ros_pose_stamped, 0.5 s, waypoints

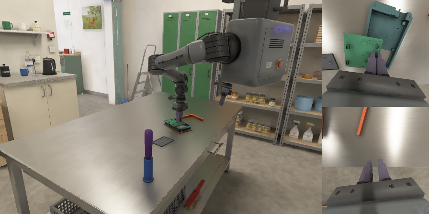R 381 -344 141, 13 16 -98, 46 -88 -8, 20. L 445 28 71, 4 0 -100, -4 -100 0, 6. Base. Camera -502 957 561, 74 -60 -29, -62 -78 3
right_pose: {position: {x: 0.3812, y: -0.3438, z: 0.1412}, orientation: {x: -0.967, y: -0.235, z: -0.081, w: 0.061}}
right_gripper: {position: 0.0202}
left_pose: {position: {x: 0.4447, y: 0.0282, z: 0.0711}, orientation: {x: 1.000, y: -0.018, z: 0.020, w: 0.000}}
left_gripper: {position: 0.0060}
base: {forward: 0.0000, left: 0.0000, turn_left: 0.000}

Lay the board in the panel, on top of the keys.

right_pose: {position: {x: 0.3811, y: -0.3439, z: 0.1413}, orientation: {x: -0.965, y: -0.242, z: -0.081, w: 0.058}}
left_pose: {position: {x: 0.4490, y: 0.0248, z: 0.0696}, orientation: {x: 0.982, y: -0.188, z: 0.015, w: -0.005}}
left_gripper: {position: 0.0001}
base: {forward: -0.0001, left: 0.0006, turn_left: 0.001}
